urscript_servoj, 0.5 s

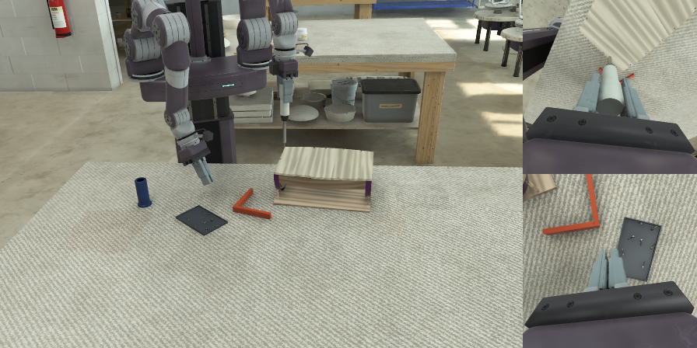R joints -19 47 40 111 -15 -43 157, 351 -49 110, 34 30 -89, 80 -60 10, 6. L joints 9 -3 27 127 2 29 -94, 307 225 341, -1 -2 -100, 99 12 -1, 34. Torso joints 831. Base. Camera 1728 -163 841, -87 18 -46, 23 97 -4
servoj([-0.3249, 0.8128, 0.6981, 1.9375, -0.2557, -0.7589, 2.7439]) # right
rq_move(238) # right
servoj([0.1608, -0.0571, 0.4720, 2.2157, 0.0325, 0.5144, -1.6385]) # left
rq_move(162) # left
set_torso([0.831])
set_base([0.000, 0.000, 0.0000])

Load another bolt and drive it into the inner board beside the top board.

servoj([-0.3183, 0.8985, 0.5206, 1.7679, -0.0066, -0.2358, 2.6852]) # right
rq_move(233) # right
servoj([0.5799, 0.0307, 0.4607, 2.1144, 0.0030, 0.5402, -2.1398]) # left
rq_move(190) # left
set_base([0.000, 0.000, 0.0001])
